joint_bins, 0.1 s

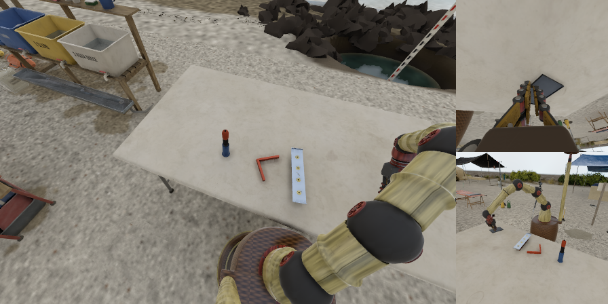R joints 41 41 20 75 -30 65 -35, 413 -499 58, -49 -16 -86, 21 -98 7, 6. Torso joints 146. Base. Camera 46 195 864, 52 9 -85, 16 -99 0

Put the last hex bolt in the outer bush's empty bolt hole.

126 118 132 137 131 122 144 1 128 128 128 128
